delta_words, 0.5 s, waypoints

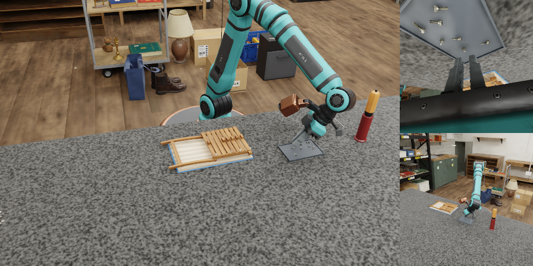R 364 814 1077, -54 84 5, -9 0 -100, 12. Base. Camera 855, 0 58 81, 100 0 0

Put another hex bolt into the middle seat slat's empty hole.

R right 1 down 21 away 1 tipaway 2 cw 1 tipleft 19 B500500500
